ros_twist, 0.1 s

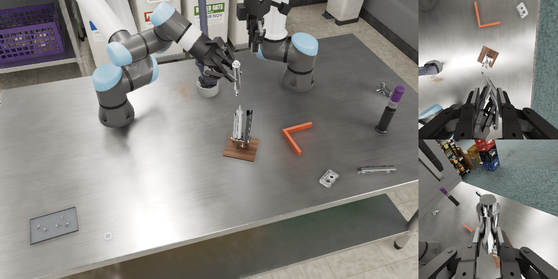R 387 -25 368, 48 67 -57, 62 -71 -32, 23. L 390 37 467, 0 0 -100, 99 -10 0, 28. Camera 1279 -348 1043, -67 19 -72, 27 96 -1

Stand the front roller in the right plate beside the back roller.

right_twist: {linear: {x: -0.017, y: 0.118, z: -0.026}, angular: {x: -0.34, y: -0.69, z: 0.51}}
right_gripper: {position: 0.000}
left_twist: {linear: {x: 0.000, y: 0.000, z: 0.000}, angular: {x: 0.00, y: 0.00, z: 0.00}}
left_gripper: {position: 0.028}
